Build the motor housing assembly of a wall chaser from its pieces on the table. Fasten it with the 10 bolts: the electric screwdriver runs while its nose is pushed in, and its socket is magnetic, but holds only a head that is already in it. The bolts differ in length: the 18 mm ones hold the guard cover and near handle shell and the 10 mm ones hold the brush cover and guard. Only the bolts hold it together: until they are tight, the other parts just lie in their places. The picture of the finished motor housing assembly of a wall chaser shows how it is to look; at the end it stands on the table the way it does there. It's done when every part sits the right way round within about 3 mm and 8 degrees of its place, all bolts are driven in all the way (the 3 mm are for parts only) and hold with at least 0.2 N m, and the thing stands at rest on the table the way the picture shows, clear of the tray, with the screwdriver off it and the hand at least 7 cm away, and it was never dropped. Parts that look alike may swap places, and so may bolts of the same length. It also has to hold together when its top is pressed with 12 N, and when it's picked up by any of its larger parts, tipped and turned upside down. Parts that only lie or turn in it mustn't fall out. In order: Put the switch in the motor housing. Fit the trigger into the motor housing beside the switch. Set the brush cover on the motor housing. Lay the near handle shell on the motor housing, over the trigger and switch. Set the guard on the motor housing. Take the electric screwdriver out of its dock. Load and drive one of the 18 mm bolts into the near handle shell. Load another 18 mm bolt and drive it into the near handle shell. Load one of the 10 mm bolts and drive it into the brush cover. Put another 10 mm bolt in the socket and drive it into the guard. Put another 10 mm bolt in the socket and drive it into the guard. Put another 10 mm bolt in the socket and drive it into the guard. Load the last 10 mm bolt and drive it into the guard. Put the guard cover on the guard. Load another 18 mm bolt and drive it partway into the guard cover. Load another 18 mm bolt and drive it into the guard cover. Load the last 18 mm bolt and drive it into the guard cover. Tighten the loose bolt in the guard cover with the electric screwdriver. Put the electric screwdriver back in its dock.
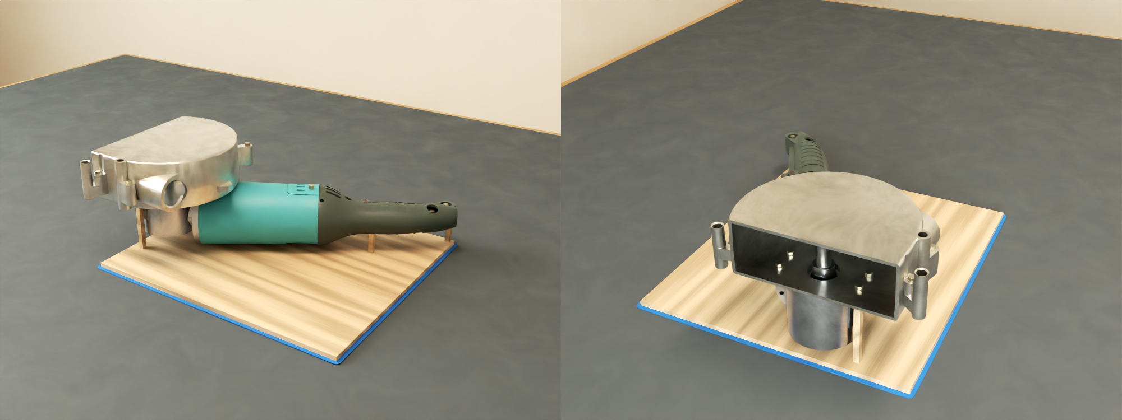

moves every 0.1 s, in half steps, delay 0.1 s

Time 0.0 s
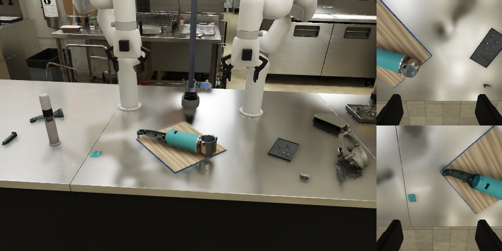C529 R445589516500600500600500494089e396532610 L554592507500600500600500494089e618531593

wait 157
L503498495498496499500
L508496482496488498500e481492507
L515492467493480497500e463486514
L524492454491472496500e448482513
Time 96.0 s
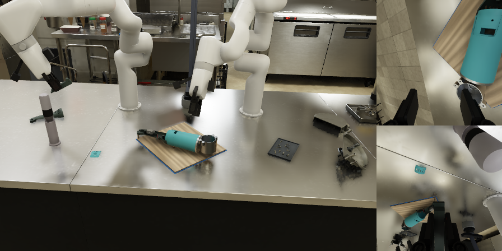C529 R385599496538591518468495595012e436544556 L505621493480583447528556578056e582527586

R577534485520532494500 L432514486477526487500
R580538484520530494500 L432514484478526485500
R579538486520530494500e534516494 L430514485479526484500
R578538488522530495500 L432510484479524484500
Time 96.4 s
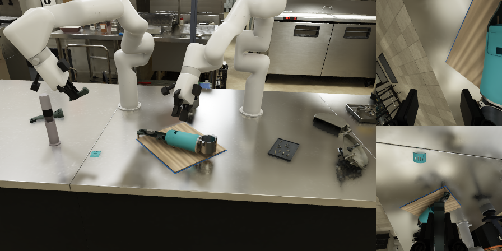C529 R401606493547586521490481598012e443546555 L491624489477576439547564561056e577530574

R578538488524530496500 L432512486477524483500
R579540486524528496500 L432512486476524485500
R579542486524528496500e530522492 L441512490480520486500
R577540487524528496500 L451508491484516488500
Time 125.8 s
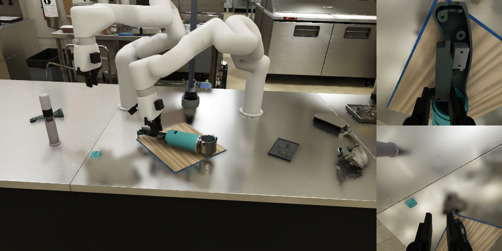C529 R403605528501600500555500584019e486561590 L471649509524597490539500592024e551555549

L500510500
L502514501
L500512500
L500512500
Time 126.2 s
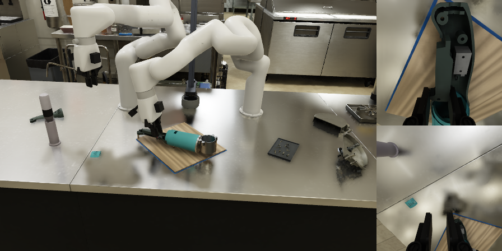C529 R403605528501600500555500584019e486561590 L471652509524597490539500592024e551556548

L500512500
L500510500
L500508500
L500506500
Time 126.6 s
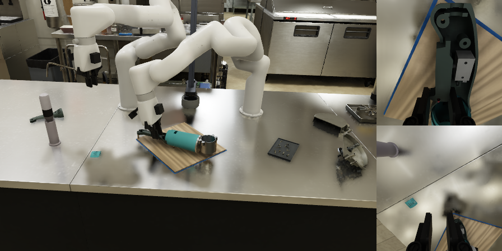C529 R403605528501600500555500584019e486561590 L471654509524597490539500592024e550557548

L500506500
hold
L500500500
hold
hold
hold
hold
hold
hold
hold
hold
hold
hold
hold
hold
hold
hold
hold
L500502500
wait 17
L500502500500500500515
L500502500500500500506
hold
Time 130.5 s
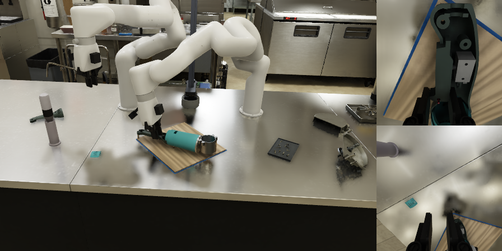C529 R403605528501600500555500584019e486561590 L471654509524597490539500592025e550557548

hold
hold
L500498500
L500496500
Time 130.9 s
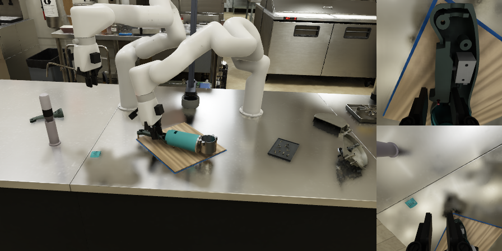C529 R403605528501600500555500584019e486561590 L471654509524597490539500592030e550557548

L497492501
L496486500
L495476502
L494468504500500500540
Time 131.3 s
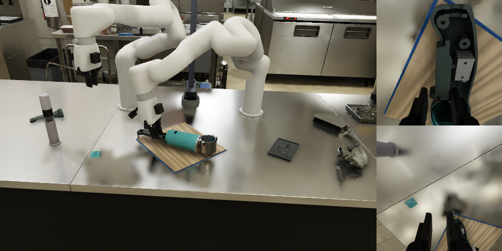C529 R403605528501600500555500584019e486561590 L470652509524597490539500592030e550556548

L492458503
L492452503
L495454502
L494462504
